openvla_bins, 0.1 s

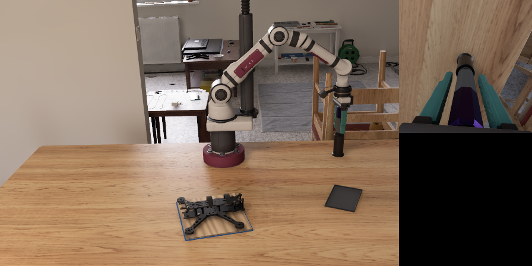R 557 -21 1820, 6 92 39, -11 -39 92, 46. Camera 830, -6 -92 -38

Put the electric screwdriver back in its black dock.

127 119 124 128 127 128 147
